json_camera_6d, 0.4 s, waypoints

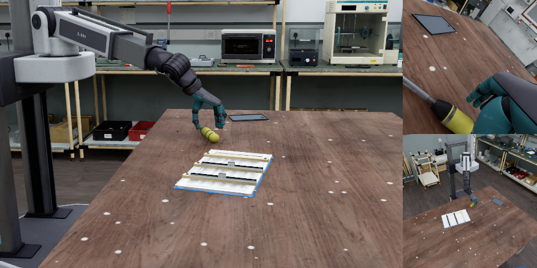R 23 -32 1493, 0 96 26, 95 -9 31, 56, tips 15 12 122, 21 83 123, 4 83 123, -12 84 120, -27 85 106. Base. Camera 1165, 0 -97 -26
{"arm": {"position": [0.023, -0.032, 1.493], "rotation": [-0.325, -0.249, 0.912, 0.946, -0.085, 0.313], "gripper": 0.056, "thumb": [0.015, 0.012, 0.122], "index": [0.021, 0.083, 0.123], "middle": [0.004, 0.083, 0.123], "ring": [-0.012, 0.084, 0.120], "little": [-0.027, 0.085, 0.106]}, "base": [0.000, 0.000, 0.000]}

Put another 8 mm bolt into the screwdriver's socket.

{"arm": {"position": [0.023, -0.049, 1.487], "rotation": [-0.312, -0.245, 0.918, 0.950, -0.084, 0.300], "gripper": 0.056, "thumb": [0.015, 0.012, 0.122], "index": [0.021, 0.083, 0.123], "middle": [0.004, 0.083, 0.123], "ring": [-0.012, 0.084, 0.120], "little": [-0.027, 0.085, 0.105]}, "base": [0.000, 0.000, 0.000]}
